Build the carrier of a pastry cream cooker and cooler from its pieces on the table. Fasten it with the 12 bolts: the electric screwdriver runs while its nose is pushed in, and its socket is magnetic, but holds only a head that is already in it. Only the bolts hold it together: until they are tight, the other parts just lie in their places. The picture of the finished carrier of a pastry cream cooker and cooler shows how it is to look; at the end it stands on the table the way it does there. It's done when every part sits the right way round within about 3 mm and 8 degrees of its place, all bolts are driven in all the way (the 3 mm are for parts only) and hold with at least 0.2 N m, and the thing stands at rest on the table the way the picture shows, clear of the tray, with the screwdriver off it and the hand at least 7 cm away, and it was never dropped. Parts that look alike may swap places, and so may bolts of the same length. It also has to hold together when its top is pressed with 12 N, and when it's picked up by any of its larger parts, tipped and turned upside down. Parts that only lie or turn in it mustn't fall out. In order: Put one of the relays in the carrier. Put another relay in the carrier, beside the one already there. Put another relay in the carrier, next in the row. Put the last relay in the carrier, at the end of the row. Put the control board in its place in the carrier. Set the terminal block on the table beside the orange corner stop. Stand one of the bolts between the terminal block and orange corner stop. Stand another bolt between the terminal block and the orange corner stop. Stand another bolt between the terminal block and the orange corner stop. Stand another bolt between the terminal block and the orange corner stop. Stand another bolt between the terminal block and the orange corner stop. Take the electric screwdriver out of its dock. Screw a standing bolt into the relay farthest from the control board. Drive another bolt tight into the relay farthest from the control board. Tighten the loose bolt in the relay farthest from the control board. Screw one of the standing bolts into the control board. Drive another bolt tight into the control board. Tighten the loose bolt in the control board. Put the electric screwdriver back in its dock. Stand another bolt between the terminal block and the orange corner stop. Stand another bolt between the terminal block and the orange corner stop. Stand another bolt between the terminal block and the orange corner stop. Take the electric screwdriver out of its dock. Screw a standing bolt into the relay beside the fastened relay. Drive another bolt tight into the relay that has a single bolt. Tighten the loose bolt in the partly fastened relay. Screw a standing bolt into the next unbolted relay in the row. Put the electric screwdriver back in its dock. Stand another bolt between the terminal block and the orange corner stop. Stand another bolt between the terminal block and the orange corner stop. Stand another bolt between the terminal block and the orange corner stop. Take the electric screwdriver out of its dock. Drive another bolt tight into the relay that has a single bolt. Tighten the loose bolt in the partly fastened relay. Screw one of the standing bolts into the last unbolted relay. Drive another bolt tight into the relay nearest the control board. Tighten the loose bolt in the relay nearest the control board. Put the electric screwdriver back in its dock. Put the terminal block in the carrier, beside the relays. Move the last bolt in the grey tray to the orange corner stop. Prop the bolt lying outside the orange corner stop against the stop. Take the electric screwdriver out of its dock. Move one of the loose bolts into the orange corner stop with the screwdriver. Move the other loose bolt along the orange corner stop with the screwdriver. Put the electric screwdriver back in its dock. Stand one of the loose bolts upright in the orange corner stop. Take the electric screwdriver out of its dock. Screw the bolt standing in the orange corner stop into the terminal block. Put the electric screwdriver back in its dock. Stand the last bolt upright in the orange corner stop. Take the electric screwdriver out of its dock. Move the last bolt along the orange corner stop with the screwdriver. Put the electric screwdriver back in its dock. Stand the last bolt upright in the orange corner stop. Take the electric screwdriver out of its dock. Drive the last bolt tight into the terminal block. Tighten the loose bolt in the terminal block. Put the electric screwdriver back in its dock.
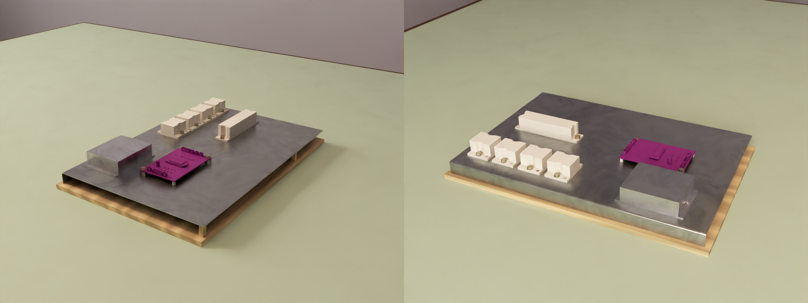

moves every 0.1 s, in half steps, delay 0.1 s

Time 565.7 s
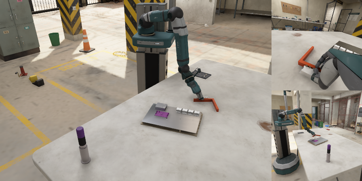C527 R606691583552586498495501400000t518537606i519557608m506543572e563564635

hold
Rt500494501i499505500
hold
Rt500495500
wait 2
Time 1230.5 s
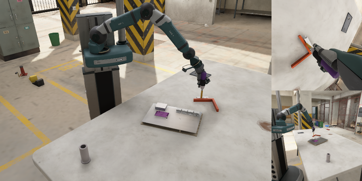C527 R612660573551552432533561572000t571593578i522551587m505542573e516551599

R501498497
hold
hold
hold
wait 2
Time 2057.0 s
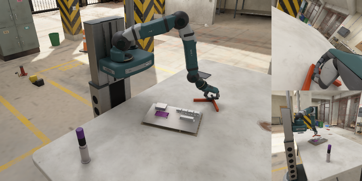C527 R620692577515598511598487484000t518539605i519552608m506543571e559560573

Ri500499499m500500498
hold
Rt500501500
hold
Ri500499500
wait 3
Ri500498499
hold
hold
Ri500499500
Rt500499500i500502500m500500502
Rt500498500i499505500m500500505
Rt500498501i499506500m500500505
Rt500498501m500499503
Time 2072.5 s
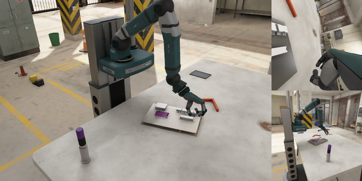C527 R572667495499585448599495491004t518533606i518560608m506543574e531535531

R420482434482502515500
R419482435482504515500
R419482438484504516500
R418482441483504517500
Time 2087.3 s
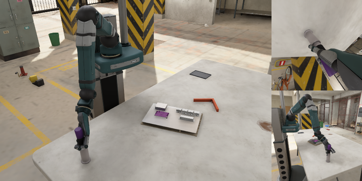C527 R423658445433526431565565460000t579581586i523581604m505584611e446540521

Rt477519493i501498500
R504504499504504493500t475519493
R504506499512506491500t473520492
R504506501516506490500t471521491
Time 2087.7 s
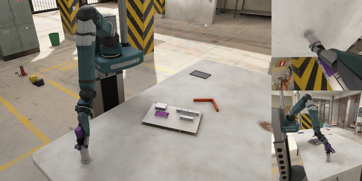C527 R423658445433528431565566463000t577582586i523580605m505584611e446540521

R506506501516506490500t472520491
R505504503517506492500t471520489
R507504505517504492500t470520489
R511502504510504491500t469520488i501500501
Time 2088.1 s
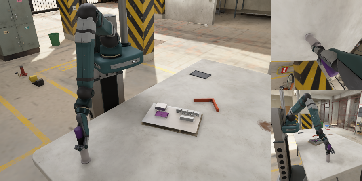C527 R422659445433538436567568471000t572586585i523580604m505584611e446538523

R515500503t480516490i501499500m500486492
R517500502505504493500t490511493
R521502501t492509495i501499500m500486492
R523504501506502492500t492508495m500488490
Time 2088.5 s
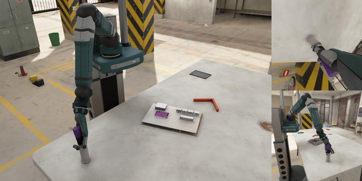C527 R421660445433542439568568472000t572587584i523580605m505572604e446538523

R522506499508502492500m500489490
R520506497507502494500m500491489
R519506496507502494500t492507497m500493489
R518504496505502495500m500494489
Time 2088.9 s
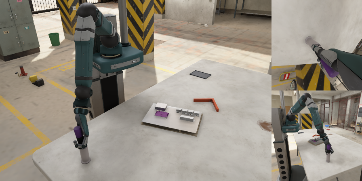C527 R422661446433546441569568474000t572589582i523580605m505560593e446538523

R512504497503502495500m500493488
R507504496501504496500m500493488
R503504497i499494495m500500499
R501502498500502498500i499493495m500500499
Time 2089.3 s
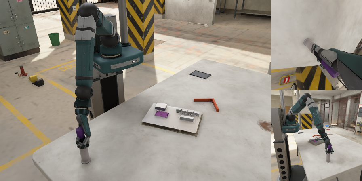C527 R424662446434550444571567477000t572590581i523579605m505551579e447538523

Ri499492495m500499498
Ri500493496m500499497
Ri500492495m500499496
Ri500493495m500499495
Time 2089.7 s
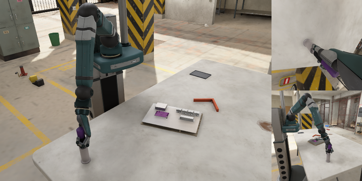C527 R425662446434551444571567477000t572590581i523570598m505551580e447538523

Ri500494496
Ri500495496m500499495
Ri500496496m500499495
Ri500496496m500499495
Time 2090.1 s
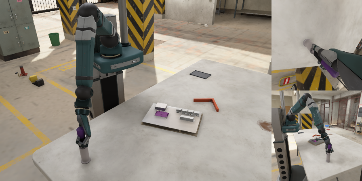C527 R425662446434551444571567477000t573590581i522564594m505550578e447538523

Ri500496496m500499495
Ri500496496m500499495
Ri500496496m500499495
R500496500i500496496
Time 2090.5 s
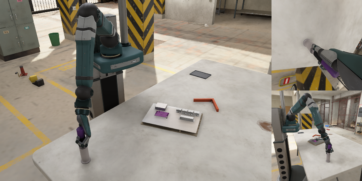C527 R425662446434551444571567477000t573590581i522562591m505549578e447538523

R498490502i500496496m500499495
R498482500
R498476498i500496496m500499495
R500470500i500496496m500499495
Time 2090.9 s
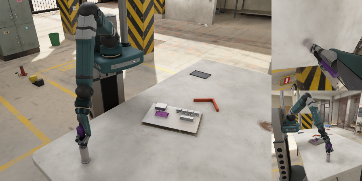C527 R425660446434550444571567476000t571592579i522560590m505548577e447537524

R500464502
R500458500i500496496m500499495
R500454500m500499494
R500452502
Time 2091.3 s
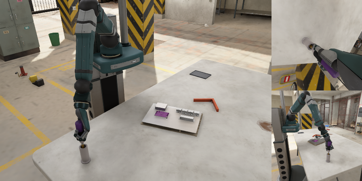C527 R424653446434550444571567476000t571592579i522559590m505546576e448532527

R502450500i500496496
R502452498
R500452498
R500458500i500497496m500500494
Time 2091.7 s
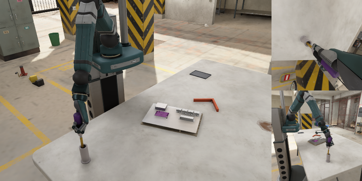C527 R424641446434550444571566476000t573591579i523558589m505545575e449524534

R502466500
R502482500i499497496m500500494
Ri499497496m500499495
Ri499497496
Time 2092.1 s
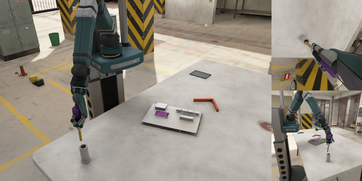C527 R424635446434550444571566476000t575591578i523557589m505545574e450522537

Ri500497496
Rm500500494
Ri500497495
hold
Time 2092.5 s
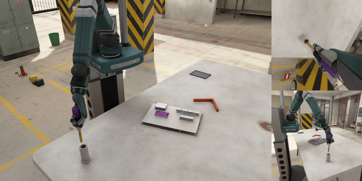C527 R424635446434550444571566476000t572592578i522556588m505544574e450522537

Rm500500494
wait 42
E505501
E523504
E552508
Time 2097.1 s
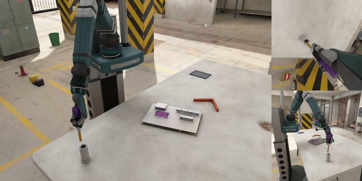C527 R424636446434550444571566476000t574591578i523555588m505544573e450522537

E584513
E614517
E636521
E650523
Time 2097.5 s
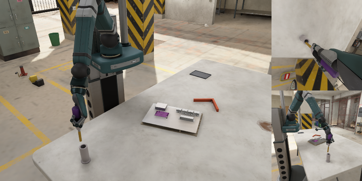C527 R424636446434550444571566476000t574591578i523555588m505544573e450522537

E654523
E646522
E630520
R503498500501500499500 E604516
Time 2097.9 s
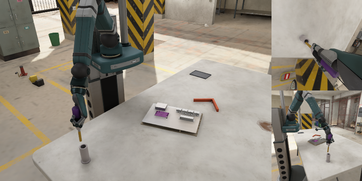C527 R424636446434550444571566476000t574591578i523555588m505544573e450522537

E571511
hold
hold
hold
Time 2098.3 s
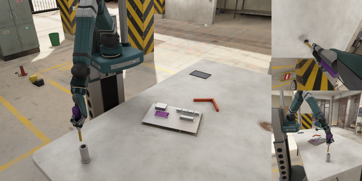C527 R424635446434550445571566476000t574591578i523555588m505544573e450522537

hold
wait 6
R503498501
R523500498500496500500
R549504492500490500500
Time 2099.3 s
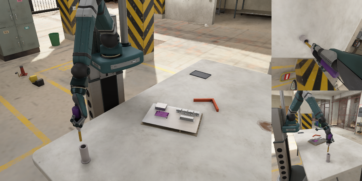C527 R425635446434550444571566476000t574591578i523555588m505544573e450522537

R576508488502486499500
R593508486501484497500
R601510489499482498500
R603510493499480498500
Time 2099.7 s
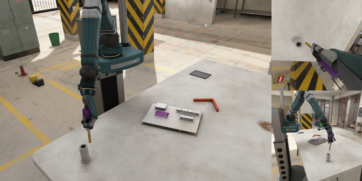C527 R441637443440550437573566483000t574591578i523555588m505544573e457523535

R605510496502480499500
R606510500502480499500
R606508505501480497500
R607506506499480498500
